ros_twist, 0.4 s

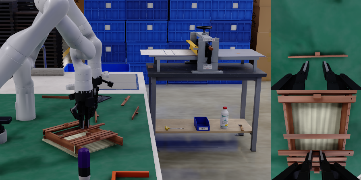R 400 -44 102, 0 0 -100, 74 67 0, 17. L 416 359 76, 0 0 -100, 7 -100 0, 36. Camera 585 -1731 669, 2 97 -24, 100 -2 0

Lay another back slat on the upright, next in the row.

right_twist: {linear: {x: 0.002, y: 0.004, z: -0.009}, angular: {x: 0.00, y: 0.00, z: 0.00}}
right_gripper: {position: 0.011}
left_twist: {linear: {x: 0.000, y: 0.000, z: 0.000}, angular: {x: 0.00, y: 0.00, z: 0.00}}
left_gripper: {position: 0.036}
